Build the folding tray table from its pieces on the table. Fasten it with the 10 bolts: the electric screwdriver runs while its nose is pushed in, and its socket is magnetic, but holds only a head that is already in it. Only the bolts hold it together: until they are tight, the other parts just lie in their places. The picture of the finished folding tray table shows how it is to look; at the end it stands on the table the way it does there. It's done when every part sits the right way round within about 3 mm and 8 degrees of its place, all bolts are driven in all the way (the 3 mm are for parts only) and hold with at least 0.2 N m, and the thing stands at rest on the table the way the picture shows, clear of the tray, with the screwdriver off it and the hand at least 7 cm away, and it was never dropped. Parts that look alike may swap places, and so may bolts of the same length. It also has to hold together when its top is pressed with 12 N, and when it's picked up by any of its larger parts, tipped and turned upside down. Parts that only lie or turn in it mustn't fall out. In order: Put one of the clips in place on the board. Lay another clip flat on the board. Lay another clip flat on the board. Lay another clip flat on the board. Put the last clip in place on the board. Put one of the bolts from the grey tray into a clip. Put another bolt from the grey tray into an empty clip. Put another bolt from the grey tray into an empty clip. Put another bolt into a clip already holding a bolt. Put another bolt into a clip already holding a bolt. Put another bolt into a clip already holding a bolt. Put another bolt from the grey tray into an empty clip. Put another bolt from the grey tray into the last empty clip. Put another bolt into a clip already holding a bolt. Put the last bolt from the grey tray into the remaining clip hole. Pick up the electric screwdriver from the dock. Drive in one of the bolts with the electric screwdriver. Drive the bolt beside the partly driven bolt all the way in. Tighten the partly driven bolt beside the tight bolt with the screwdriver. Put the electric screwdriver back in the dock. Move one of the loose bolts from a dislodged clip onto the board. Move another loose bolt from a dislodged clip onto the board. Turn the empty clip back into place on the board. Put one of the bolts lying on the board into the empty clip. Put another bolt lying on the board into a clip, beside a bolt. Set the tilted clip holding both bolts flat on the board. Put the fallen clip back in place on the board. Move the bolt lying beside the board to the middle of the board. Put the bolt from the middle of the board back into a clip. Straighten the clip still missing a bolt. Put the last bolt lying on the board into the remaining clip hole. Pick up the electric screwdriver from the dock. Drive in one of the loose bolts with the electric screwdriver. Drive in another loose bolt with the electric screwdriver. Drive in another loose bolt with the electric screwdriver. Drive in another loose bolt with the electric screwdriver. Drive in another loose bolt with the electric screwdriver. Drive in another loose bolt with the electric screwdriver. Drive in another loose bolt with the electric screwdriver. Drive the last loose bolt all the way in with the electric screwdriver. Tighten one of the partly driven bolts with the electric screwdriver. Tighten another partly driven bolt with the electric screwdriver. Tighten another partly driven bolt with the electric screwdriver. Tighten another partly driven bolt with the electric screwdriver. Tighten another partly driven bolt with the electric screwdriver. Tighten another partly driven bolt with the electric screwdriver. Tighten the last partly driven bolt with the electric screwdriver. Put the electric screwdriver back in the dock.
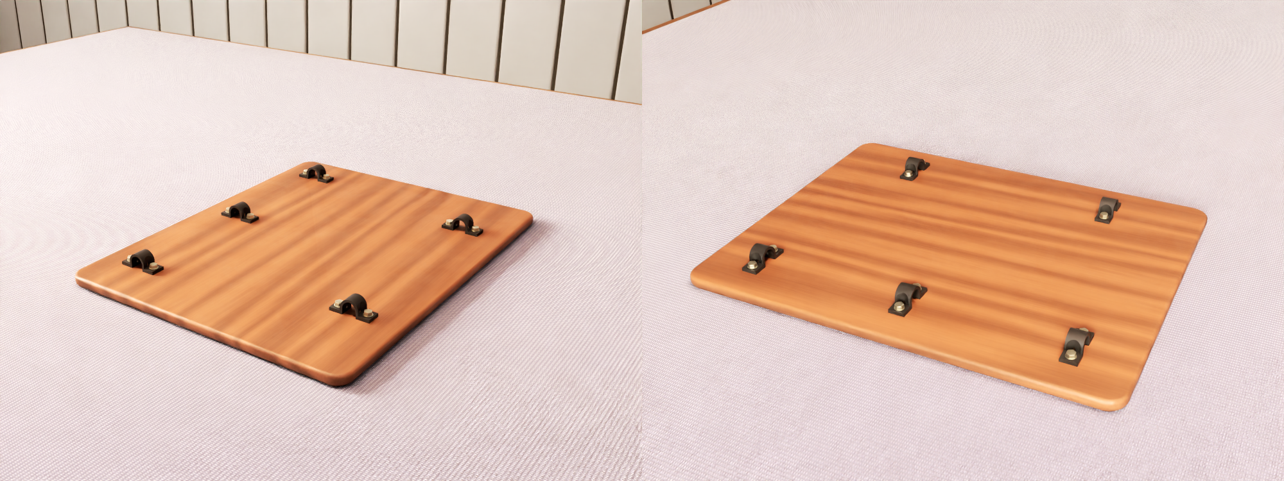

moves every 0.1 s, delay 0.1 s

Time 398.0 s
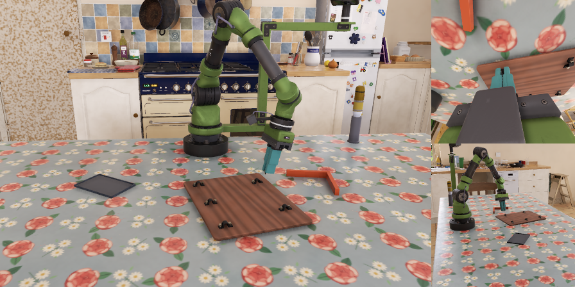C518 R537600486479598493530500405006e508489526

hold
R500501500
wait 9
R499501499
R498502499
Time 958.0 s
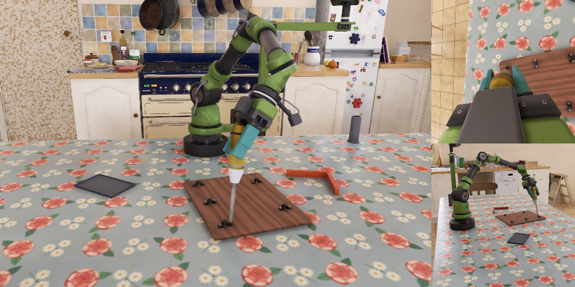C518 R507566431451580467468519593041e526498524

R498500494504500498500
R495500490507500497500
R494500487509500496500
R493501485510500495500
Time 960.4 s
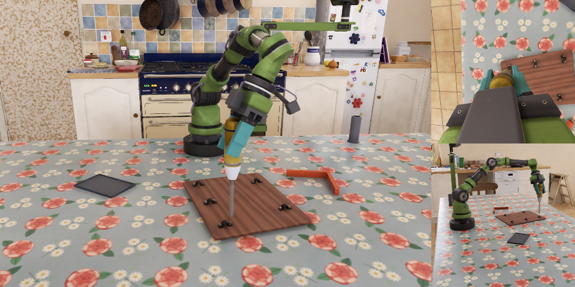C518 R504562421458589483470504595041e518509508

R501505496
hold
hold
hold
hold
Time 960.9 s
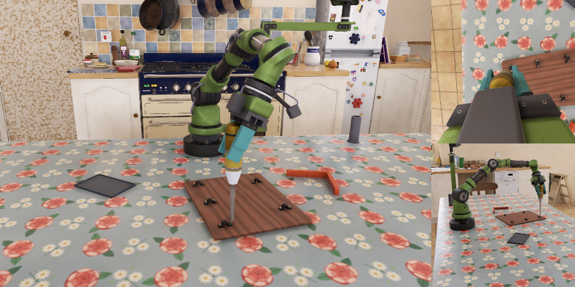C518 R504563420458589483470504595041e518510507

hold
hold
hold
R500500500
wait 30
R500498501
R498498502
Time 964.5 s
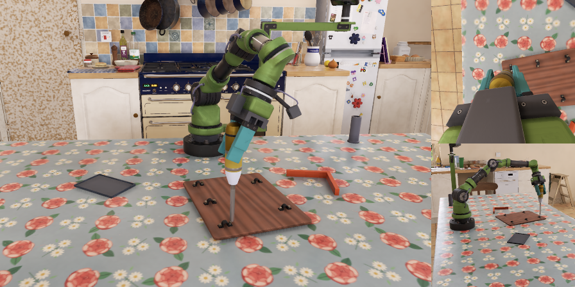C518 R504564420458589483470504595041e518510507

R497498503
R495498504
R495499505
R495500504
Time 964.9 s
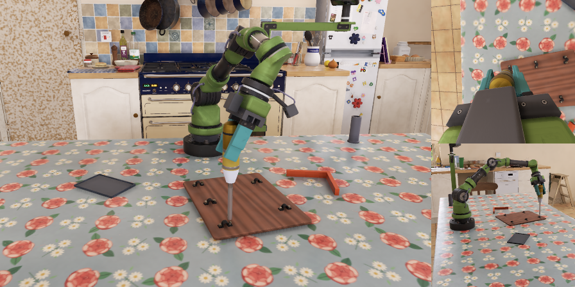C518 R503563421458589483470504595041e518509508

R496500503
R497500502
hold
hold
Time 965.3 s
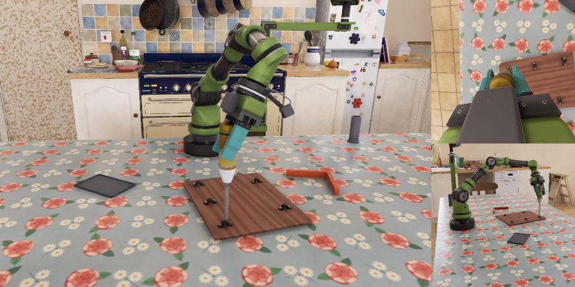C518 R501564423458589483470504595041e518507510

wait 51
R501499501
R506499504498500503500
R513500509495500507500
R518501511493500509500
R518502512493500509500
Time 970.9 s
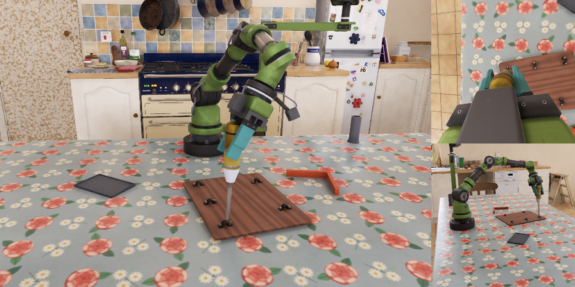C518 R506564425451584477469508595041e523505515

R514502509495500506500
R508501505498500503500
R503501502499500502500
hold
